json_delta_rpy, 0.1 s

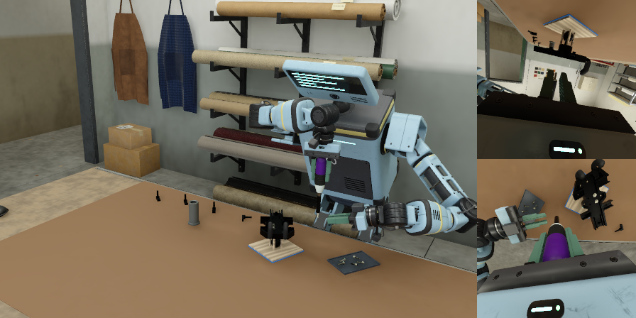R 489 82 284, 2 1 -100, 26 -97 0, 34. L 477 130 139, 16 -95 -27, 99 17 0, 13. Base. Camera 1859 638 822, -80 -51 -31, -54 84 2

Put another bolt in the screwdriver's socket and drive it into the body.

{"right": {"position": {"x": 4.9, "y": -19.2, "z": -2.2}, "grip": 0.00}, "left": {"position": {"x": -3.7, "y": 6.6, "z": -9.2}, "rotation": {"roll": 7.1, "pitch": 1.5, "yaw": 0.3}}}
